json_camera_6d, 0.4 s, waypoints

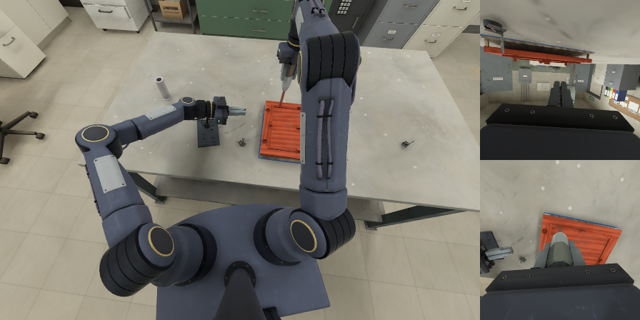R 188 -327 711, 0 46 89, 99 -12 7, 34. L 11 -203 769, 96 -2 27, -14 -88 45, 2. Base. Camera 686, 0 -45 -89
{"right": {"position": [0.188, -0.327, 0.711], "rotation": [-0.139, -0.881, 0.453, 0.990, -0.123, 0.065], "gripper": 0.034}, "left": {"position": [0.011, -0.203, 0.769], "rotation": [-0.227, 0.468, 0.854, -0.139, -0.883, 0.448], "gripper": 0.002}, "base": [0.000, 0.000, 0.000]}

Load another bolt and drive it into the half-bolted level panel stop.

{"right": {"position": [0.189, -0.326, 0.712], "rotation": [-0.138, -0.882, 0.450, 0.990, -0.122, 0.065], "gripper": 0.001}, "left": {"position": [0.016, -0.205, 0.769], "rotation": [-0.178, 0.471, 0.864, -0.137, -0.882, 0.452], "gripper": 0.000}, "base": [0.000, 0.000, 0.000]}
